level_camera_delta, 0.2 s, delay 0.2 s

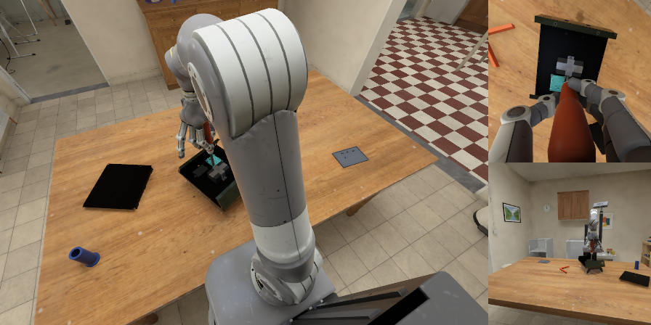R -139 530 514, 5 100 -8, -56 -4 -83, 18, tips 0 -24 175, 30 5 177, 0 18 177, -30 94 176. Base. Camera 776, 0 79 62, 100 0 0

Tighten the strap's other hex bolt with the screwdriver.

R541491463503500504485t500522491i500489495m500472486r500500500 B500500500
